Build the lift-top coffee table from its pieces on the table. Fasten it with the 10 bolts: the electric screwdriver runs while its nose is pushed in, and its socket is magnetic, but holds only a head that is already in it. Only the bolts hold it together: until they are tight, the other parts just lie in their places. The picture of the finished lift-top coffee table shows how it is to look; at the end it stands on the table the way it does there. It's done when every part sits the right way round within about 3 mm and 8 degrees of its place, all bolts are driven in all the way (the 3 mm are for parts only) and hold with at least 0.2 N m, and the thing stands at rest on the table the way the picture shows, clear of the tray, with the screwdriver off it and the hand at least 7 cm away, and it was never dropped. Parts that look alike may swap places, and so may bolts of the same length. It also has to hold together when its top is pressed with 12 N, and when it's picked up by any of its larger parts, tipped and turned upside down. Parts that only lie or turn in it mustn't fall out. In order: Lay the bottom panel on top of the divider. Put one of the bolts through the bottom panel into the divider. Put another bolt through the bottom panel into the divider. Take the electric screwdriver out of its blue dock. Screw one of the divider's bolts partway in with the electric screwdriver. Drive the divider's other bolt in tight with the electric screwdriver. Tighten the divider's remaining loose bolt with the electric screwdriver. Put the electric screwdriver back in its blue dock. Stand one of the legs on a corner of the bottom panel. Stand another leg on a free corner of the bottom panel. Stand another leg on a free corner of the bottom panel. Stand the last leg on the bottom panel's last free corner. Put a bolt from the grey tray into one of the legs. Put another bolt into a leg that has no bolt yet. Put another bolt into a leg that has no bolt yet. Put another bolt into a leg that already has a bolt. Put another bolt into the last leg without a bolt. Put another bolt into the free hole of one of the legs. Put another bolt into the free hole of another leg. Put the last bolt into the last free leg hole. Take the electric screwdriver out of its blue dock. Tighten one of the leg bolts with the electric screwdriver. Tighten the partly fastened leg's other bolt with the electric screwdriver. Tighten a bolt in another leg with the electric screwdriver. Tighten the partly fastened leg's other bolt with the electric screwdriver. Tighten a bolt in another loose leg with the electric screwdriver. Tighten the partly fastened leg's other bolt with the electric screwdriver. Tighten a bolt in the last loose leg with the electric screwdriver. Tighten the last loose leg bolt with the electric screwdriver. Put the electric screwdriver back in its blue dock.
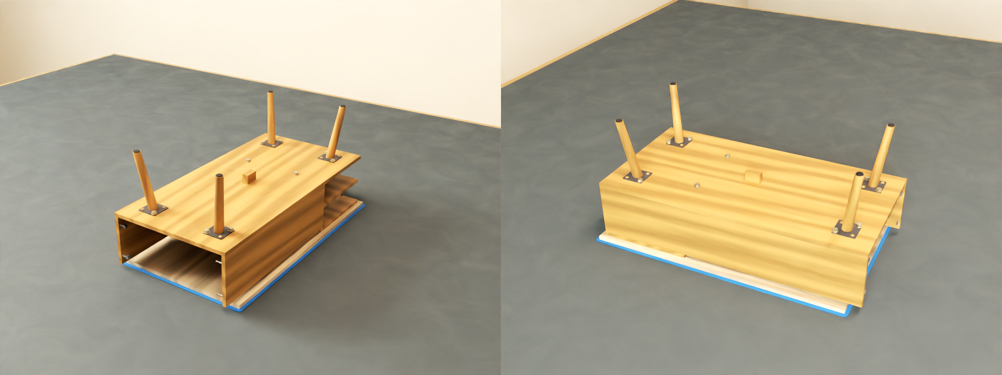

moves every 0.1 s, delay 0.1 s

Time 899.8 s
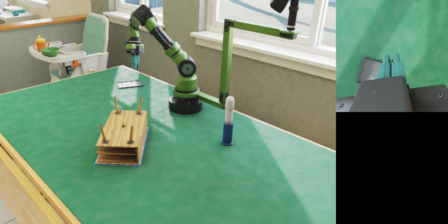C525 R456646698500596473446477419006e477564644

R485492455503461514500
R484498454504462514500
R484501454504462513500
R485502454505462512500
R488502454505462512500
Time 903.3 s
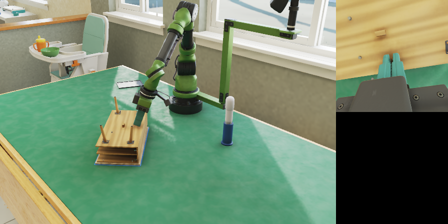C525 R469660558467594502506500600014e520557609

R500500500
hold
hold
R500500500500500501500
R500499500501500506500
R500497500501500512500e510500499
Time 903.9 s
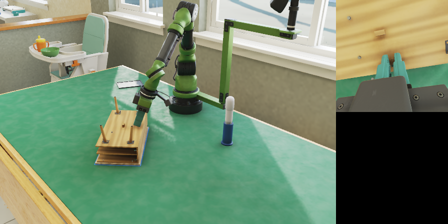C525 R469660558465594502506500600011e522558609

R500497500501500516500e511501499
R501498499501500518500e512502496
R501498500501500519500e513505493
R501498500501500520500e512506491
R501498499501500520500e511508488
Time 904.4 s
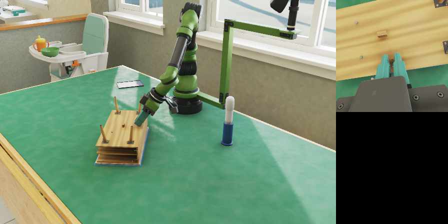C525 R470659559438579504506500600011e528559606

R501498499500500519500e510509486
R501499500500500519500e509511484
R501499500501500519500e508513482
R501499500501500519500e507516480
R501499499501500519500e506517479
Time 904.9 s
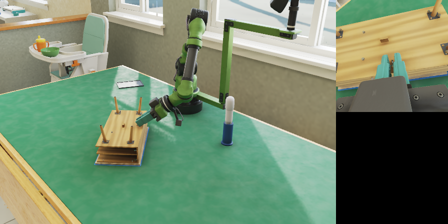C525 R470658558415552505506500600011e532566597

R502499500501500518500e506518480
R502499500501500516500e506517482
R501500500501500510500
R500501500500500504489e497505495
hold
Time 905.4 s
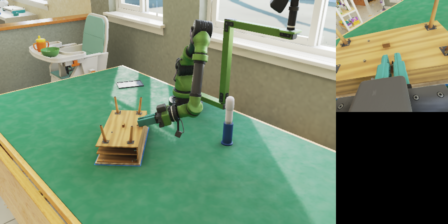C525 R471658558404528505506500600011e534573590

hold
hold
hold
hold
hold
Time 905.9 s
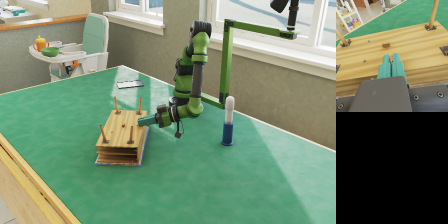C525 R471658558404528505506501600006e534573590

hold
hold
hold
hold
hold
hold
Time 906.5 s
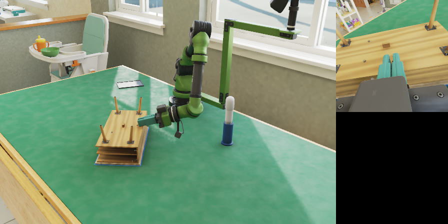C525 R471658558404528505506501600006e534573590

hold
hold
hold
hold
hold
hold
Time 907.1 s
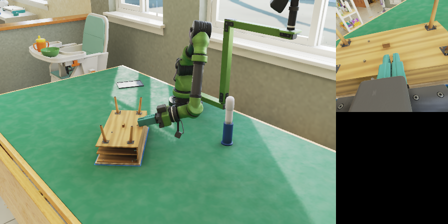C525 R471658558404528505506501600006e534573590

hold
hold
hold
hold
hold
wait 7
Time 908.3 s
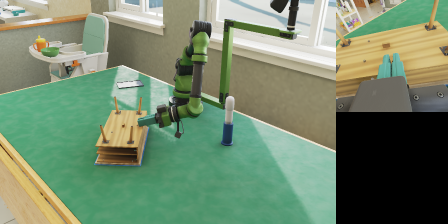C525 R471658558404528505506501600006e534573590

hold
hold
hold
hold
hold
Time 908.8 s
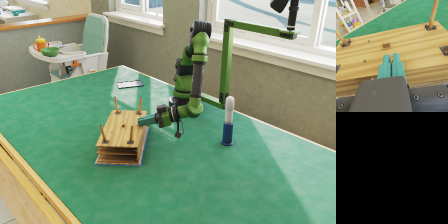C525 R471658558404528505506501600006e534573590

hold
hold
hold
hold
hold
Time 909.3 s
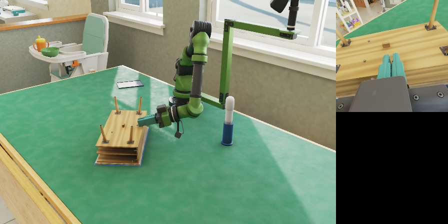C525 R471658558404528505506501600006e534573590

hold
hold
hold
hold
hold
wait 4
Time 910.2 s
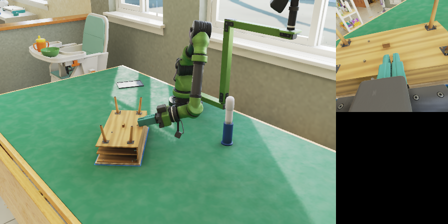C525 R471658558404528505506501600006e534573590

hold
hold
hold
hold
hold
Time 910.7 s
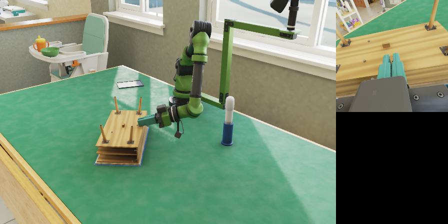C525 R471658558404528505506501600006e534573590

hold
hold
R500499500
R500497501
R500494500501500499500e493494505
R499491497504499498500
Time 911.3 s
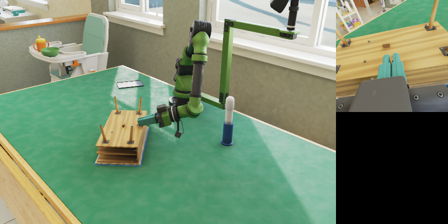C525 R471657559404528505506500600006e532571591

R499491493511496496500e485491507
R500495487522492491500
R500497484531488487500e483490510
R501499484535484485500
R501499485535482484500
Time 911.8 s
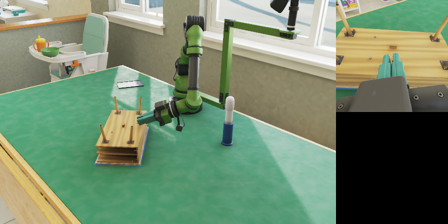C525 R471654553409541505489465593006e525566595

R501500486534480484500
R501500487533479485500
R501501487531477486500
R502501488530475485500
R502500488529473485500
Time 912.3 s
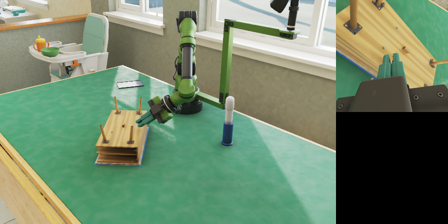C525 R471654546422563503445430546006e519563599

R502500489528472486500
R503500490527471486500
R503500490525469486500
R502500490523468486500
R502500490522467486500
